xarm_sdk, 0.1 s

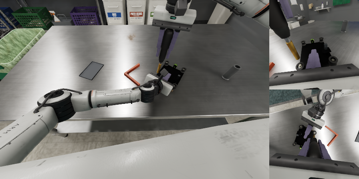R 502 -204 195, 1 0 -100, 48 88 0, 34. L 494 -270 44, 61 -68 -40, -75 -67 0, 0. Camera 140 -12 480, 55 -9 -83, -17 -99 0
right.set_servo_cartesian([501.8, -203.9, 195.0, 179.8, 0.2, 151.3])
right.set_gripper_position(229)
left.set_servo_cartesian([493.5, -269.7, 44.5, -179.6, -66.5, -48.6])
left.set_gripper_position(0)

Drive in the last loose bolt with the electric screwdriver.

right.set_servo_cartesian([500.6, -202.1, 194.1, 179.8, 0.0, 151.6])
right.set_gripper_position(162)
left.set_servo_cartesian([493.6, -269.3, 42.9, -179.7, -66.1, -48.4])
